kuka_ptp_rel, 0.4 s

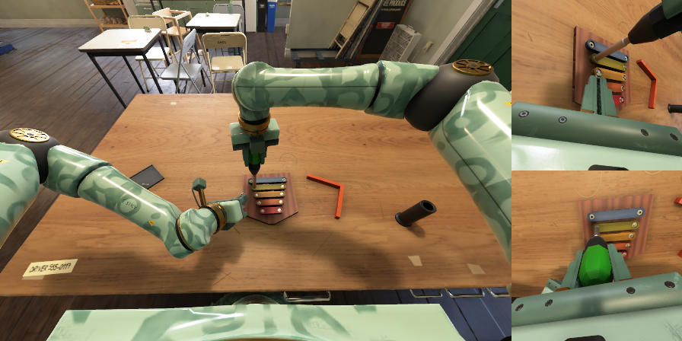R joints 103 12 -96 91 124 -101 100, 480 -1 172, 1 1 -100, 18 -98 -1, 34. L joints 90 30 -128 133 18 -82 -17, 409 37 76, 66 -45 -60, -16 -86 48, 3. Torso joints 276. Base. Camera 166 -1 542, 60 -1 -80, -1 -100 0

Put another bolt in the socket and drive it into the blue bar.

R: PTP_REL {A1 -0.06, A2 -0.18, A3 -0.10, A4 0.16, A5 -0.10, A6 0.14, A7 0.28}
R: GRIP(0.0)
L: PTP_REL {A1 -2.59, A2 -11.33, A3 -1.61, A4 -5.34, A5 -0.88, A6 -9.14, A7 -19.78}
L: GRIP(0.1)
